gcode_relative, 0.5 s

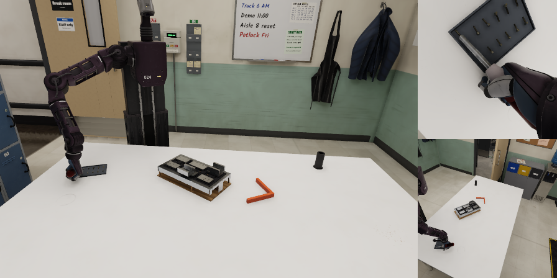R 296 -486 13, 6 -75 -66, 12 66 -74, 0, tips 30 51 87, 16 28 63, 5 29 64, -7 25 62, -17 24 61. Base. Camera 1461 -366 671, -81 43 -41, 46 89 2

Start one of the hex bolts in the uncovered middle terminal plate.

G91 G1 X-3.5 Y-2.5 Z0.1 A-4.6 B2.1 C-1.9 S0.0
